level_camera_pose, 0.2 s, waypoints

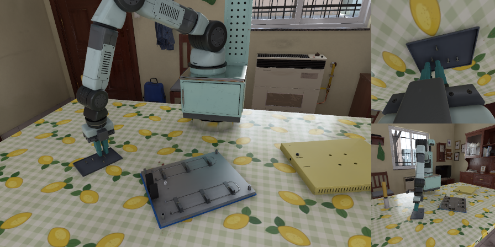R -327 494 748, -9 99 12, -77 0 -64, 14. Camera 1282, -2 46 89, 100 4 0
R418624437491599512423500436014

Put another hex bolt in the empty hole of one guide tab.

R418625437491599512423500436014
